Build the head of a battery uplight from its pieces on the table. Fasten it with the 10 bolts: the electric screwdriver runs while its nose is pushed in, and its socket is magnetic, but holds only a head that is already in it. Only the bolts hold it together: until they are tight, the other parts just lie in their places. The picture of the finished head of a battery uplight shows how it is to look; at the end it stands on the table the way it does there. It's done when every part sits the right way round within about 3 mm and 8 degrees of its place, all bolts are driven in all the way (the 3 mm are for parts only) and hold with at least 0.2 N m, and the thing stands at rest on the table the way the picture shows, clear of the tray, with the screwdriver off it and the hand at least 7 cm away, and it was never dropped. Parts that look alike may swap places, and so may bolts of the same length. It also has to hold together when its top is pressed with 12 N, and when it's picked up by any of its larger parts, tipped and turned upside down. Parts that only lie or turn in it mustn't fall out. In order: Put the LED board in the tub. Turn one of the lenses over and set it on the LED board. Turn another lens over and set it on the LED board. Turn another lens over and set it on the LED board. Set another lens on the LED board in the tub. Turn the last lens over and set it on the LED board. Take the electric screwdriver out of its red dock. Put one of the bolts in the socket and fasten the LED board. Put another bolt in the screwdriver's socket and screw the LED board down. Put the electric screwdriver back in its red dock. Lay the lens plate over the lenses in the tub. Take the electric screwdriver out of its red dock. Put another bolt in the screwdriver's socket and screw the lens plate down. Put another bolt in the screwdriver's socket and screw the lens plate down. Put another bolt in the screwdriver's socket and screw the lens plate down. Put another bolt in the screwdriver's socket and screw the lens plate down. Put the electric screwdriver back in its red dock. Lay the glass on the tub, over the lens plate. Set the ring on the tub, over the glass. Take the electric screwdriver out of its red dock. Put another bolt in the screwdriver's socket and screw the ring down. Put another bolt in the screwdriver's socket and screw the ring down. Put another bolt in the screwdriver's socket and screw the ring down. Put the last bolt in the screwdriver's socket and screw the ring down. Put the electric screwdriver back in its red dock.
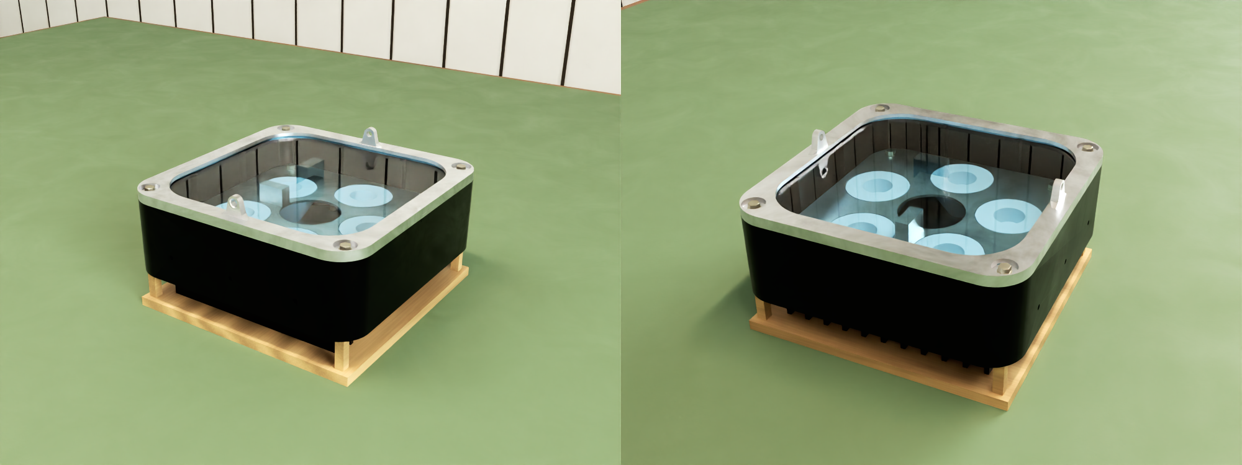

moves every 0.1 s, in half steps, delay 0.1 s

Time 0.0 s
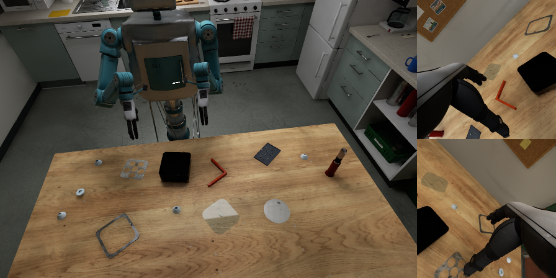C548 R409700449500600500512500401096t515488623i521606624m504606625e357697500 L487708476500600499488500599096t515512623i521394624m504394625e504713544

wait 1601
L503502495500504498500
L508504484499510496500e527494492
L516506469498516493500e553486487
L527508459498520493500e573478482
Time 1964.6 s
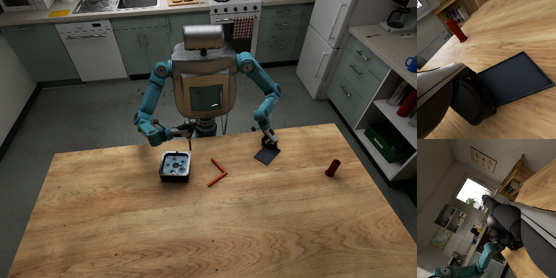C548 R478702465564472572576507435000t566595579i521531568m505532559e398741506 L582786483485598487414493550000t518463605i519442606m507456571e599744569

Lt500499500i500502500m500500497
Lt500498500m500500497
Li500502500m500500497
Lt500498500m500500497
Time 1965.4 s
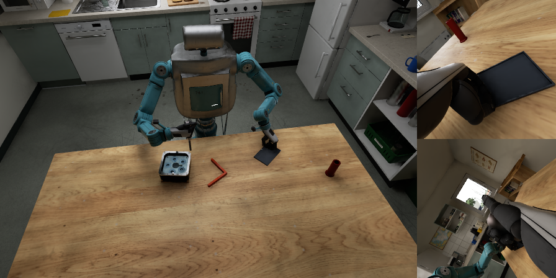C548 R478702465564472572576506435000t566595579i521531568m505532559e398741506 L582786483485598487414493550000t518460605i519445606m507456564e599744569

L500502500t500497499i500502499
Li500503499
hold
hold
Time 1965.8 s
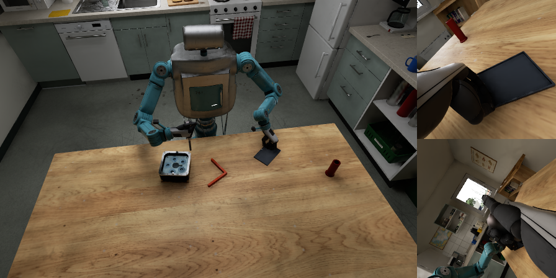C548 R478702465564472572576506435000t566595579i521531568m505532559e398741506 L582786483485598486414494550000t518459605i519446607m507455563e599744569

hold
hold
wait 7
Le448540516
hold
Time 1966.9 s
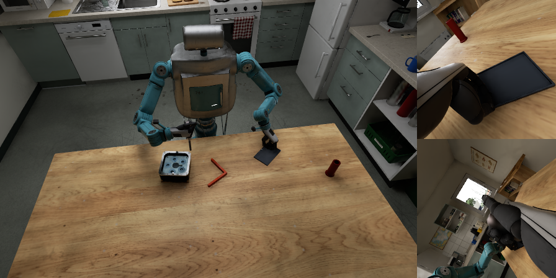C548 R478702465564472572576507435000t566595579i521531568m505532559e398741506 L582786483485598487414494550000t518459605i519446607m507455563e599744569

Lt500497499
L502500500
L500498500
L500496500
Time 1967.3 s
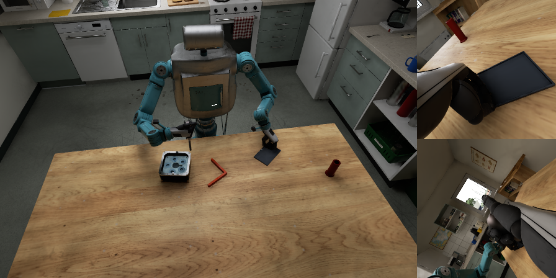C548 R478702465564472572576507435000t566595579i521531568m505532559e398741506 L582786483485598487414493550000t518459605i519446607m507455563e593749571

L500494498
L500494500i501503498
hold
hold
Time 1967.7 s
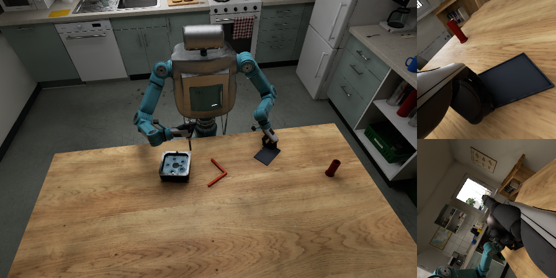C548 R478702465564472572576507435000t566595579i521531568m505532559e398741506 L582785483485598487414493550000t518459605i519446607m507455563e593749570

hold
hold
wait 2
Lt501493496i501507496m500500501
Lt502488493i502512493m500500502
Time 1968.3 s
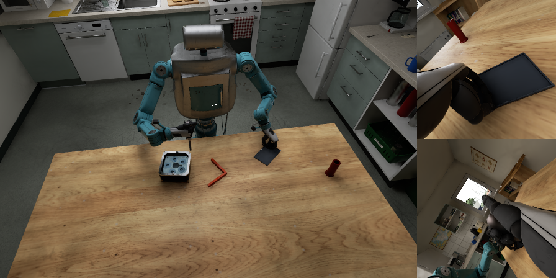C548 R478702465564472572576507435000t566595579i521531568m505532559e398741506 L582785483485598487414493550000t518459605i519446607m507455563e593749570

Lt503484490i503515490m500500501
hold
L500494500m500500499
L500484500t503484489
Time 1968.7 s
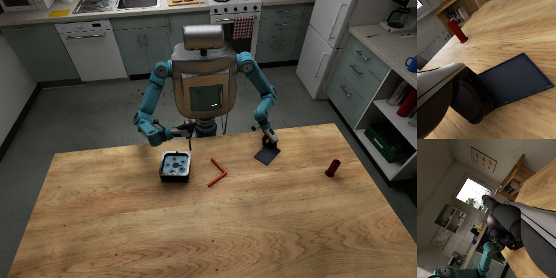C548 R478702465564472572576507435000t566595579i521531568m505532559e398741506 L582785483485598487414493550000t518459606i519446608m507455564e593749570

L500476498
L500468500
L501466502
L502474500
